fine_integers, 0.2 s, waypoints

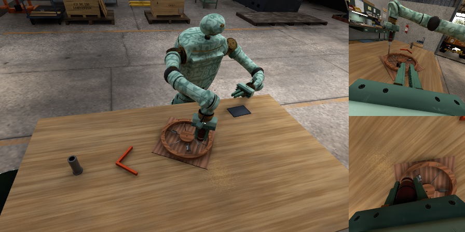R 676 -411 945, 8 -7 -99, -69 -73 0, 35. L 497 -21 962, 7 -99 -9, -100 -7 0, 10. Base. Camera 1128 -873 1631, -62 41 -66, 50 86 6
67583,-41091,94539,28792,-11413,1572,3460,49744,-2072,96177,13251,-12367,12121,1011,0,0,0

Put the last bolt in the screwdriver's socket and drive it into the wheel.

67582,-40660,95259,28790,-11416,1573,2467,49709,-2067,96186,13232,-12364,12144,1011,1,0,0
